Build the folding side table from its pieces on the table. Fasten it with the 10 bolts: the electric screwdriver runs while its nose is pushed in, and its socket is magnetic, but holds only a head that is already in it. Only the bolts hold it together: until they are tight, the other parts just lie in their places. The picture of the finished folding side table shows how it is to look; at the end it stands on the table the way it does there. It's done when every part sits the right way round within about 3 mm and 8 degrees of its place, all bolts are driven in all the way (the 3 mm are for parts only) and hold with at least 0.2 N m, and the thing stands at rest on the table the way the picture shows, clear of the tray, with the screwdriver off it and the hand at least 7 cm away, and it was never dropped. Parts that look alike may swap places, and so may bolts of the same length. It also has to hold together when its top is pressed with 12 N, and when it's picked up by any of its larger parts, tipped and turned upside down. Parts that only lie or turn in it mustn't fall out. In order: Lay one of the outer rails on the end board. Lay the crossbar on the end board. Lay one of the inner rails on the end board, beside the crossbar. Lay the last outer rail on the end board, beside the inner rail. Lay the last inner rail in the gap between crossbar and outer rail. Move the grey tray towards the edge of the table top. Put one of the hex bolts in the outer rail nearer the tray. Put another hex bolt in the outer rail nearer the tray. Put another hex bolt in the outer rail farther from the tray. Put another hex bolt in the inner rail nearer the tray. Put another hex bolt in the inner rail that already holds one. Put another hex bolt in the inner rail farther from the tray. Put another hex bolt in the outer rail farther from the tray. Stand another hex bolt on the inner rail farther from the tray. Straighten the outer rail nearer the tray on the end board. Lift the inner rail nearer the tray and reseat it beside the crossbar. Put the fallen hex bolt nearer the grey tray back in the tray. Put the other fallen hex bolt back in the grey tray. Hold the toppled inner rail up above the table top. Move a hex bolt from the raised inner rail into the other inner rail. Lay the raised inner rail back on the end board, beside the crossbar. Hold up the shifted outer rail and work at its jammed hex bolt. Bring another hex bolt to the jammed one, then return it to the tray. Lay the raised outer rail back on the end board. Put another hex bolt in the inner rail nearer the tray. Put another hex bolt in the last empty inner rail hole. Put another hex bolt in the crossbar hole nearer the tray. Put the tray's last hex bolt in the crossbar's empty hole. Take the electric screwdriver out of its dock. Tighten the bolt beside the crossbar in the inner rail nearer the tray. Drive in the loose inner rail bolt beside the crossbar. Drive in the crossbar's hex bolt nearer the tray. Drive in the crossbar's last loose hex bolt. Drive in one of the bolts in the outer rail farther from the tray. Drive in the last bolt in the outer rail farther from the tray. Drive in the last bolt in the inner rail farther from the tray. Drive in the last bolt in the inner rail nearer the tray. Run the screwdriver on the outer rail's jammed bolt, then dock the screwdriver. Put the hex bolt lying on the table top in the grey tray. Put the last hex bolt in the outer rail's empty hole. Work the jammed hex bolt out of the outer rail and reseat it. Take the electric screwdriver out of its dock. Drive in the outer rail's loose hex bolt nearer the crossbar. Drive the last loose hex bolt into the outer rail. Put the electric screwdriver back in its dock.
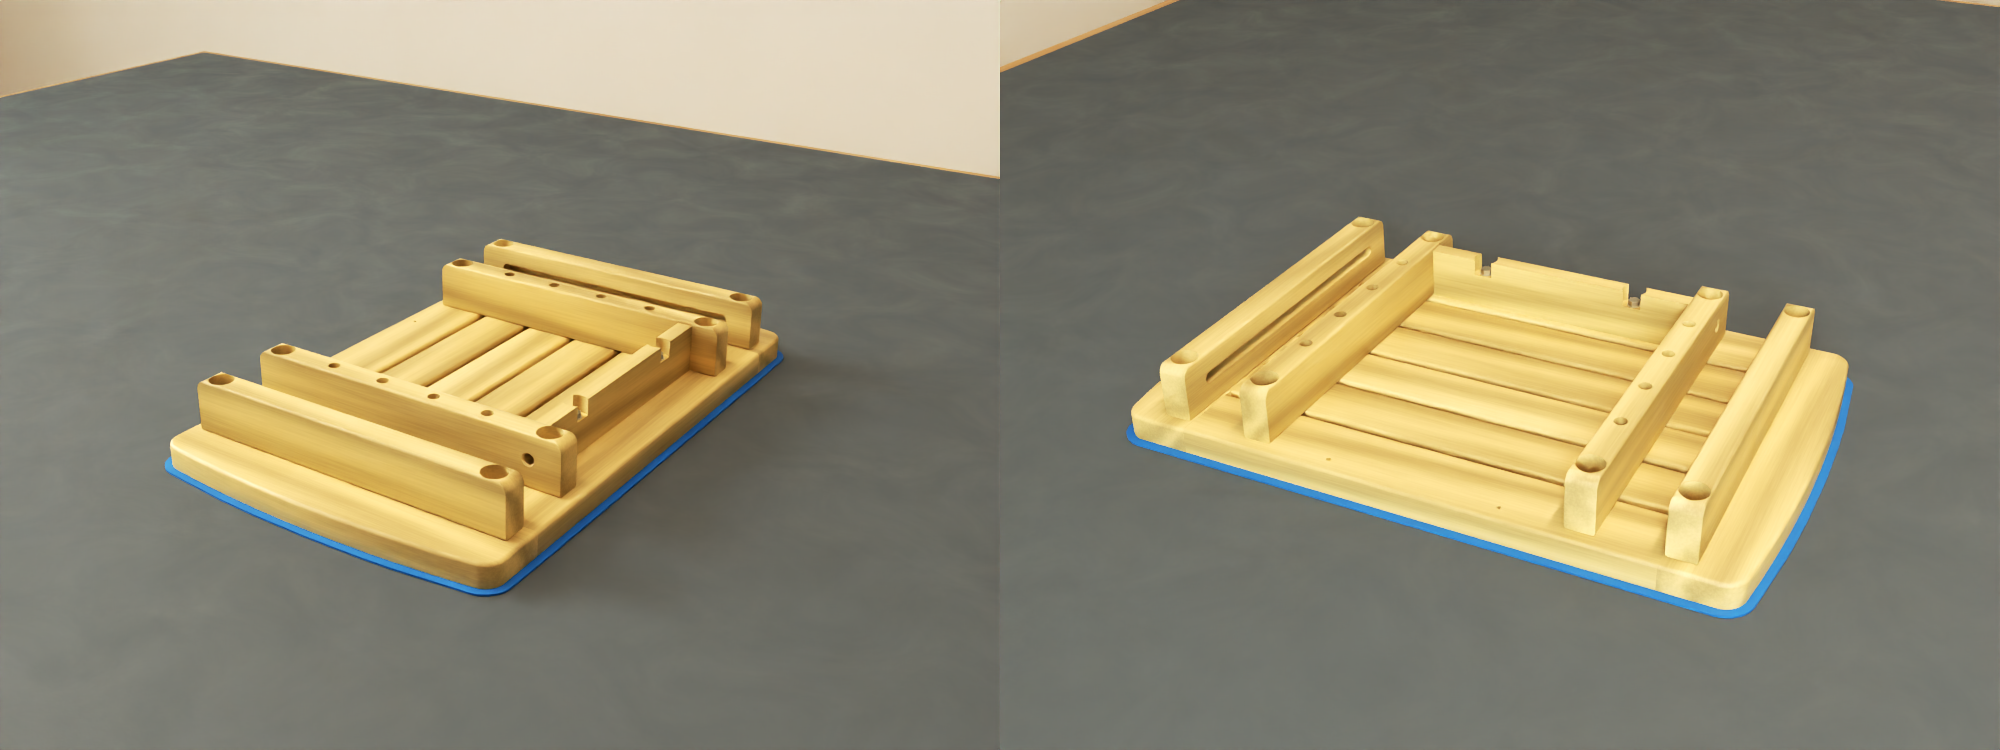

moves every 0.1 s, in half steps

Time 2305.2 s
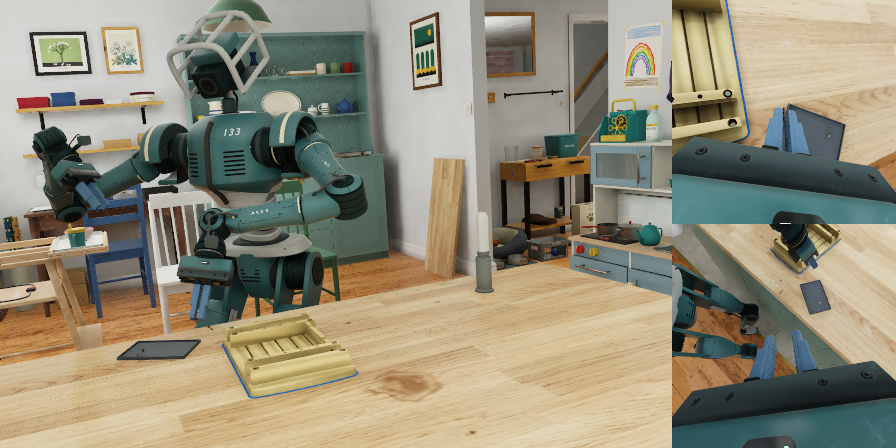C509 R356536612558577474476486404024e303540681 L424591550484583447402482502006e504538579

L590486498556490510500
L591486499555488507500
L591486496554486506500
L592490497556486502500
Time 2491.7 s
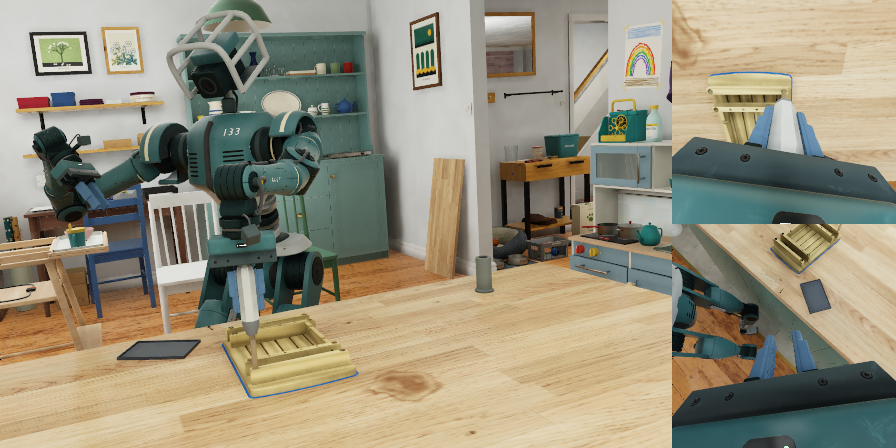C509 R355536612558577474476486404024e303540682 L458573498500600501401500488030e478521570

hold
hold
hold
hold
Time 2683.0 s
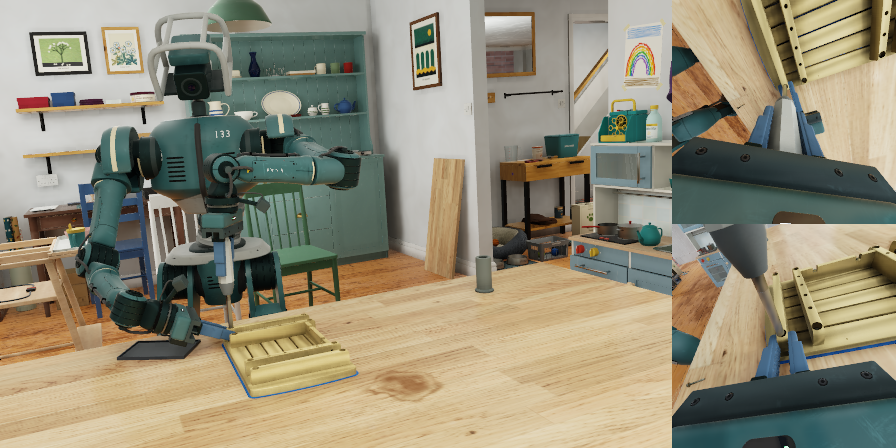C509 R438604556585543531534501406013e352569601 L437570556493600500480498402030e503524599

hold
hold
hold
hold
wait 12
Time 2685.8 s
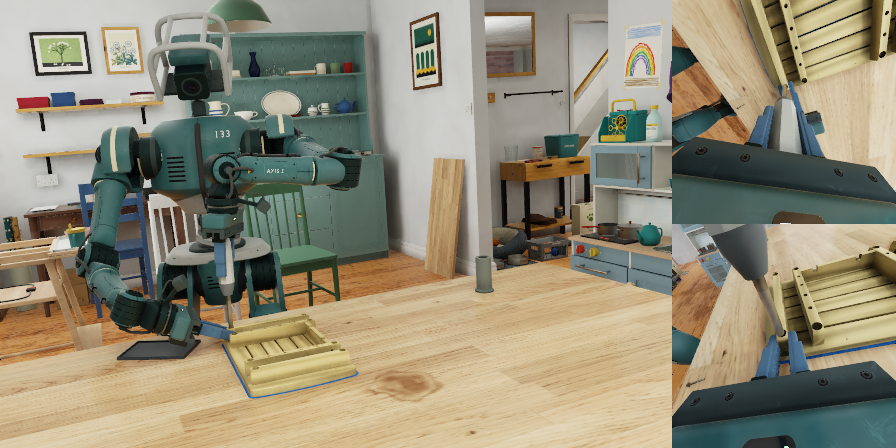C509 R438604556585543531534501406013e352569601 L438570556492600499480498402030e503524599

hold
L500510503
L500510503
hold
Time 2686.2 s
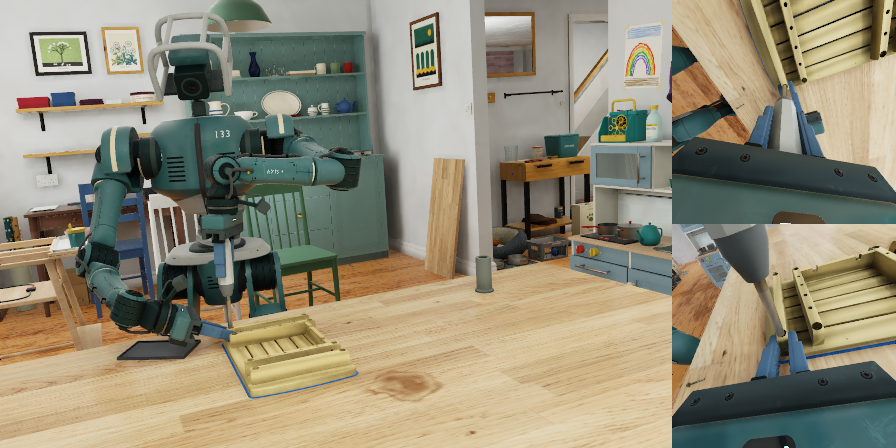C509 R438604556585543531534501406013e352569601 L437570556492600499480498402030e503524599

hold
hold
hold
hold
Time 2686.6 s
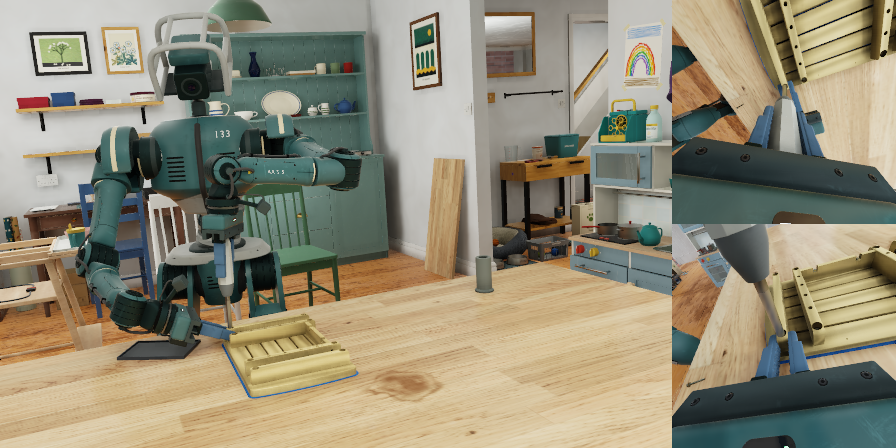C509 R438604556585543531534501406013e352569601 L437570556492600500480498402029e503524599

hold
hold
hold
hold
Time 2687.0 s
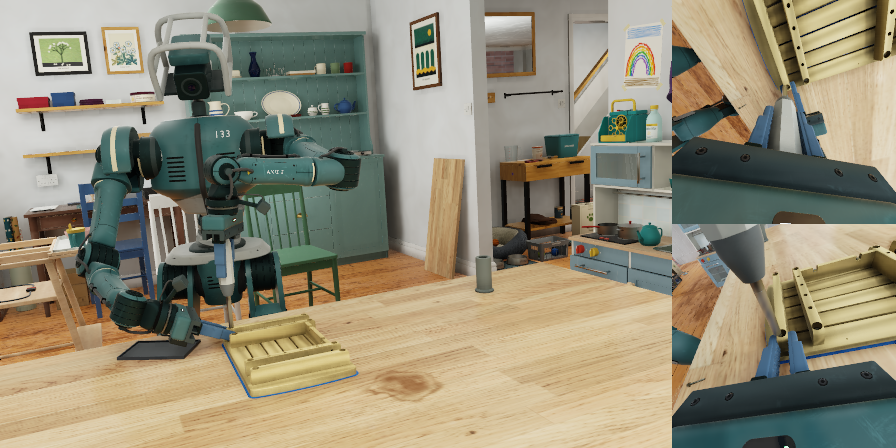C509 R438604556585543531534501406013e352569601 L437570557493600501479500402030e502524599

hold
hold
hold
hold
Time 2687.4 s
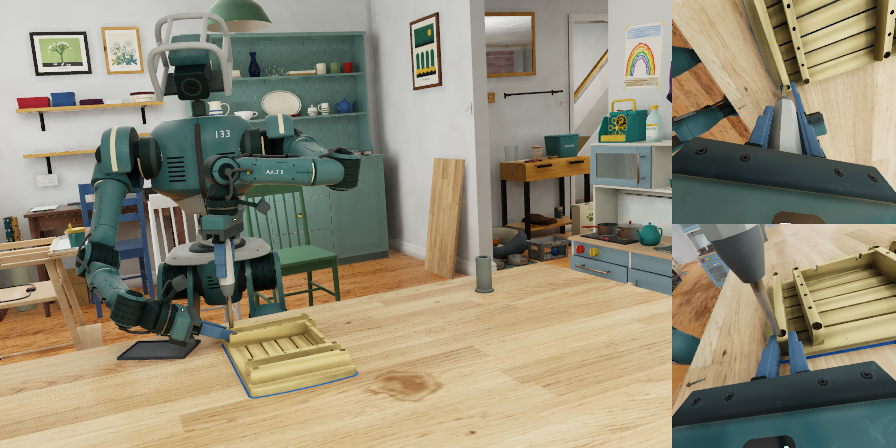C509 R438604556585543531534501406013e352569601 L437570557493600501479500402030e502524599

hold
hold
hold
hold
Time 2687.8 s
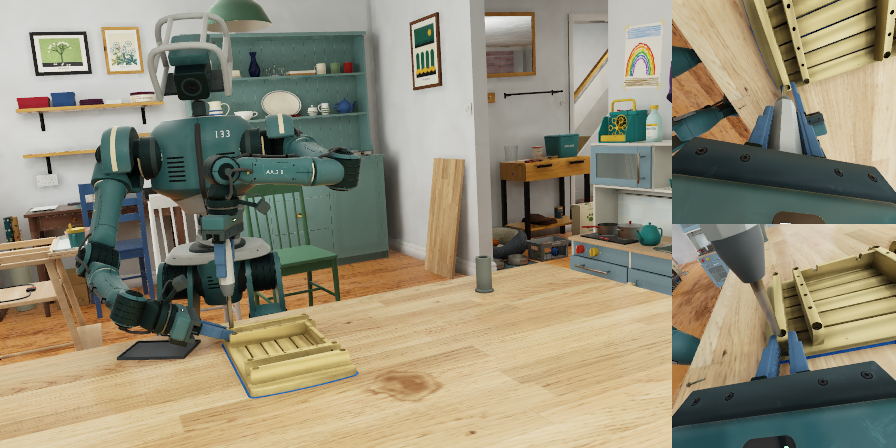C509 R438604556585543531534501406013e352569601 L437570557493600501479500402030e502524599

hold
hold
hold
hold
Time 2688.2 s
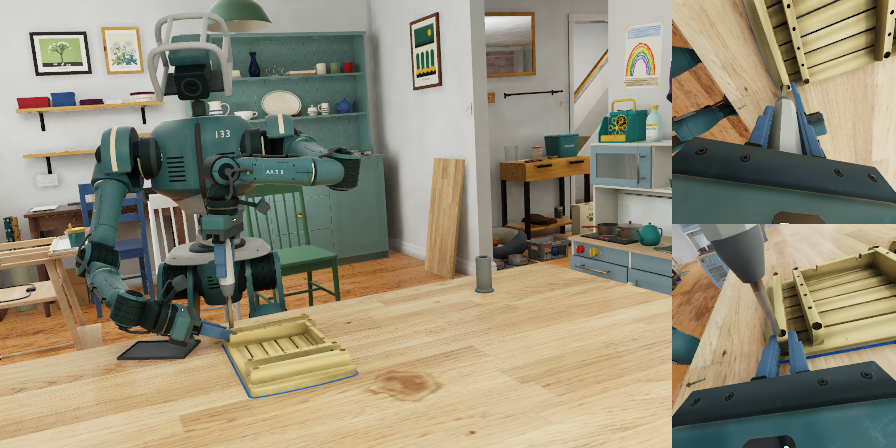C509 R438604556585543531534501406013e352569601 L437570557493600501479500402030e502524599

hold
hold
hold
hold
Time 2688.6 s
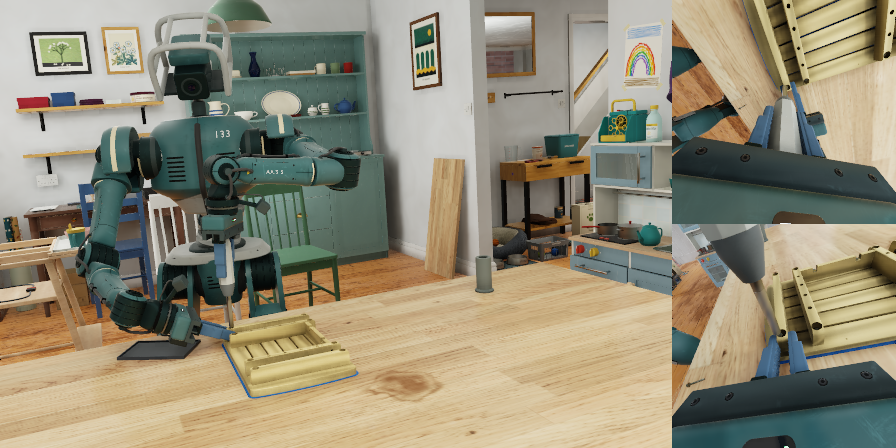C509 R438604556585543531534501406013e352569601 L437570557493600501479500402030e502524599

hold
hold
hold
hold
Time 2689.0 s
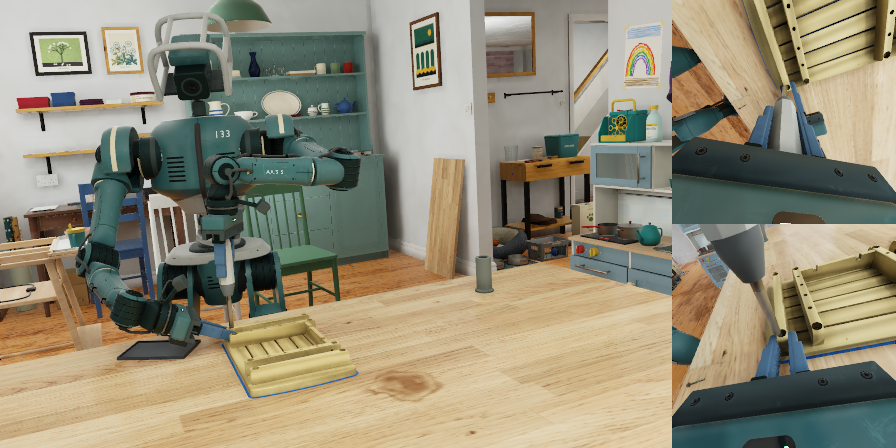C509 R438604556585543531534501406013e352569601 L437570557493600501479500402030e502524599

hold
hold
hold
hold
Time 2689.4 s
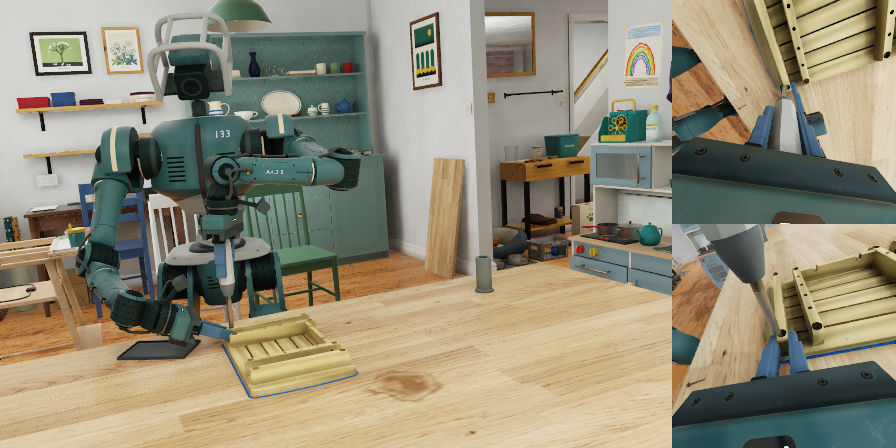C509 R438604556585543531534501406013e352569601 L437570557493600501479500402030e502524599

hold
hold
hold
hold
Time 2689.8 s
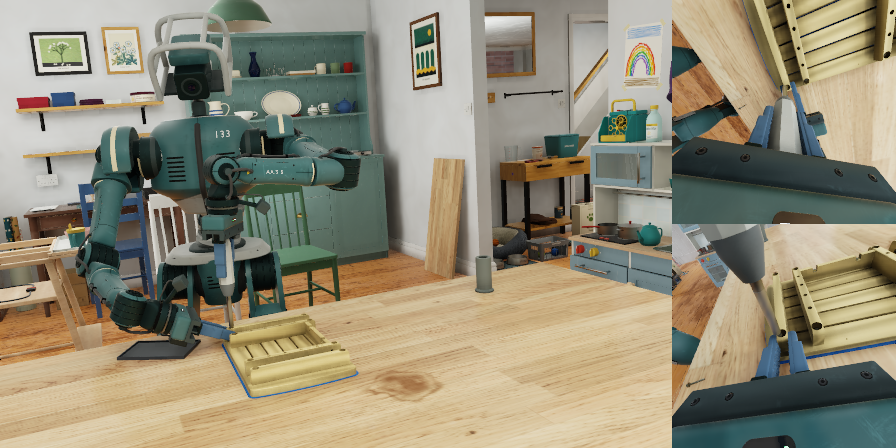C509 R438604556585543531534501406013e352569601 L437570557493600501479500402030e502524599

hold
hold
hold
hold
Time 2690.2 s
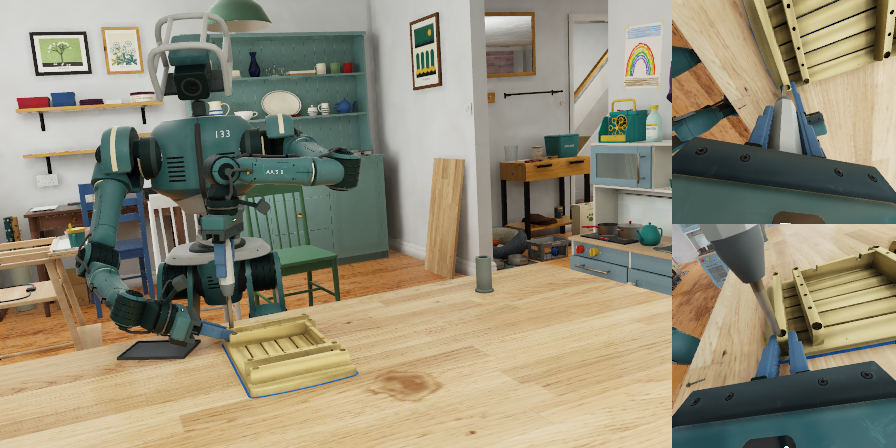C509 R438604556585543531534501406013e352569601 L437570557493600501479500402030e502524599

hold
hold
hold
hold
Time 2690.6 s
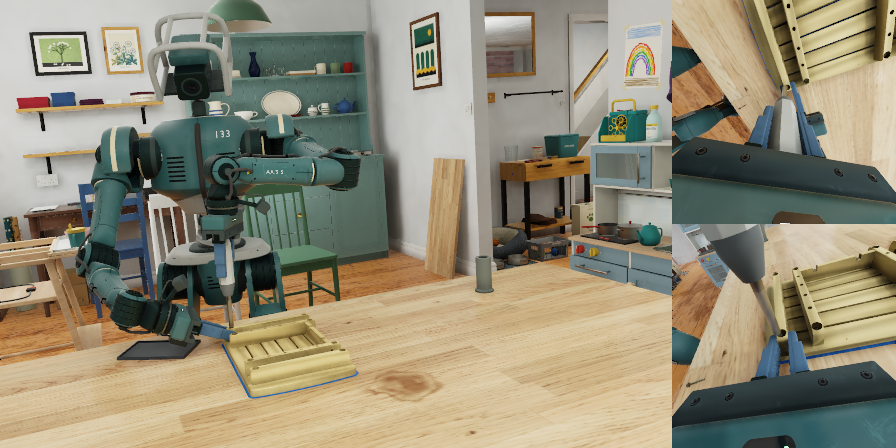C509 R438604556585543531534501406013e352569601 L437570557493600501479500402030e502524599

hold
hold
hold
hold
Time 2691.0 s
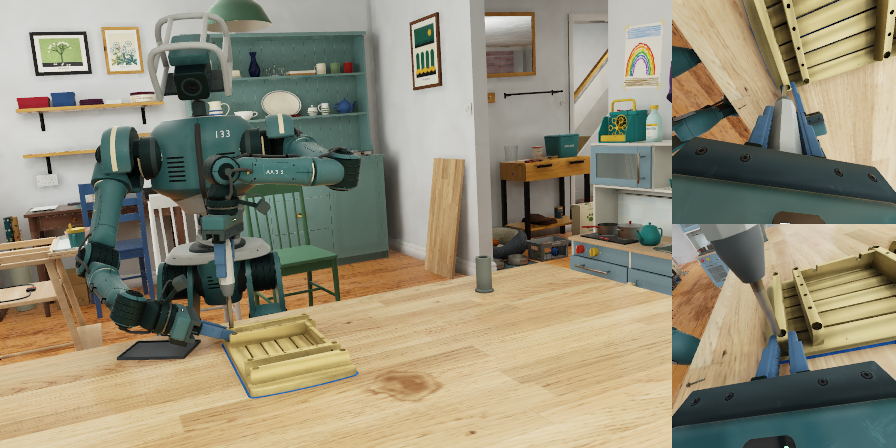C509 R438604556585543531534501406013e352569601 L437570557493600501479500402030e502524599

hold
hold
hold
hold
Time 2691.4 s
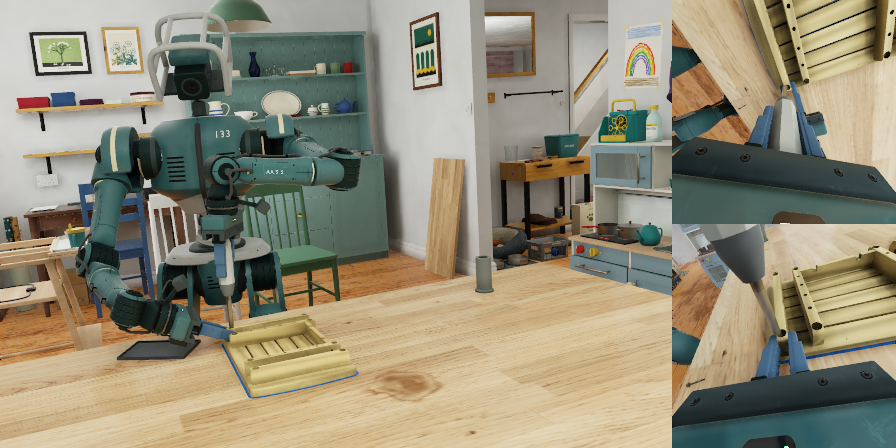C509 R438604556585543531534501406013e352569601 L437570557493600501479500402030e502524599

hold
hold
hold
hold
